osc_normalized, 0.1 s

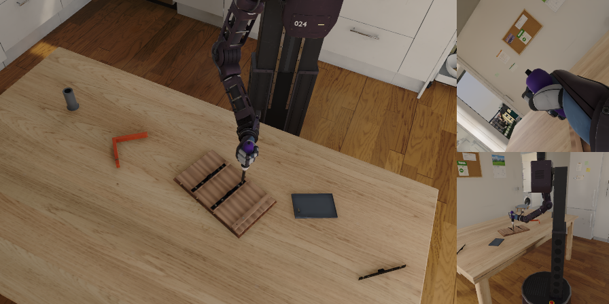R 427 -146 210, 83 54 12, 53 -84 12, 0, tips 31 52 87, 16 29 63, 4 27 62, -7 24 58, -18 24 54. Base. Camera 1176 -297 1208, -62 5 -79, 1 100 6

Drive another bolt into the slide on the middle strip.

[-0.001, -0.001, -0.010, 0.000, 0.000, 0.000, 1.00, 0.000, 0.000, 0.000, 0.000, 0.000, 0.000, 0.000, 0.000, 0.000, 0.000, 0.000, 0.000, 0.000, 0.000, 0.000, 0.000, 0.000, 0.000]
